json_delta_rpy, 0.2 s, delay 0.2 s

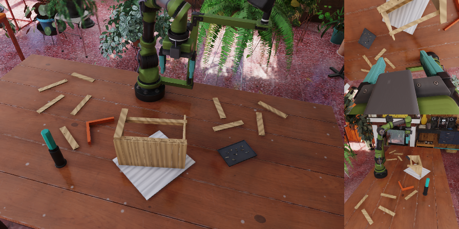R 298 217 381, -1 1 -100, 0 -100 -1, 94. Camera 1028 377 887, -70 -17 -70, -25 97 2

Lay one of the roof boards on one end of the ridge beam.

{"arm": {"position": {"x": -7.5, "y": 4.0, "z": 3.0}, "rotation": {"roll": 0.0, "pitch": 0.0, "yaw": 0.5}}}
